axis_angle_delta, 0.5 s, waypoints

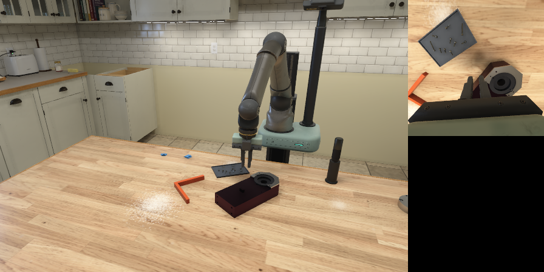R 571 -78 91, 3 0 -100, -11 99 0, 13. Base. Camera 1518 95 608, -87 -32 -38, -34 94 -2

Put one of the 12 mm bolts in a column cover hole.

position: -2.6 -3.1 -0.5; rotation: 0.00 -0.03 -1.00 31.0
